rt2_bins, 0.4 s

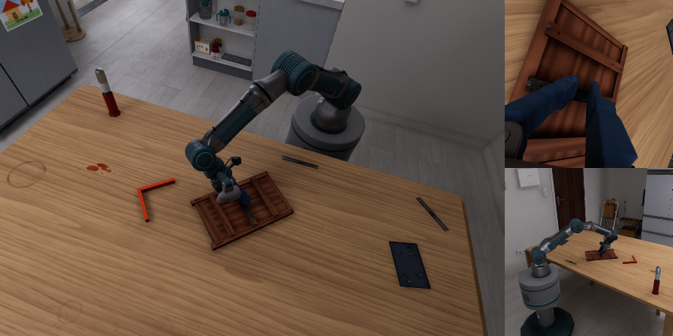R 604 -214 46, -11 58 -80, 62 67 40, 19. Base. Camera 1110 -99 887, -60 -13 -79, -32 94 9

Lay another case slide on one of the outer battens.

0 128 129 140 128 128 128 202 128 128 128
